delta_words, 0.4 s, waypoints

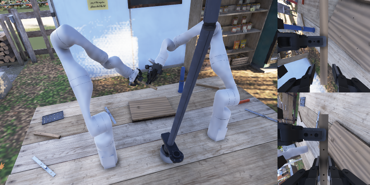R 44 635 1068, -51 70 -49, 47 71 52, 18. L -24 633 1095, 51 71 49, -51 71 -49, 44. Camera 1596, -3 56 83, 100 5 0

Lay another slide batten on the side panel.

R right 0 tipaway 0 close 18 L left 57 up 47 near 48 tipnear 2 ccw 1 tipleft 1 open 1
